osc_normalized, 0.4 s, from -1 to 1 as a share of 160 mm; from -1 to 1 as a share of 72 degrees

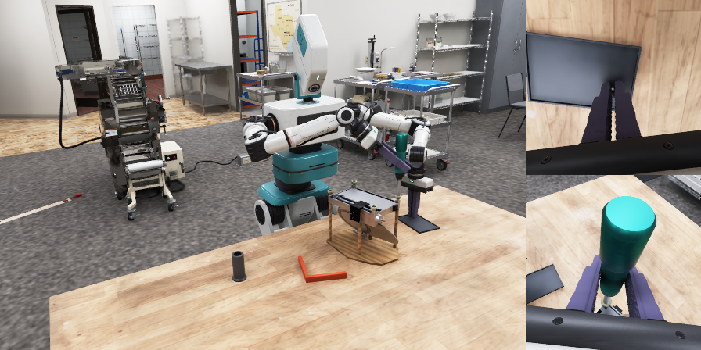R 599 34 313, 54 55 -63, 71 -70 0, 31. L 442 260 17, 0 1 -100, -99 -13 0, 6. Base. Camera 1533 -942 768, -85 41 -34, 45 89 -5

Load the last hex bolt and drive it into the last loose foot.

[-0.004, -0.003, -0.003, 0.000, 0.000, 0.000, 1.00, -0.001, -0.001, -0.014, 0.000, 0.000, 0.000, 0.67, 0.000, 0.000, 0.000]
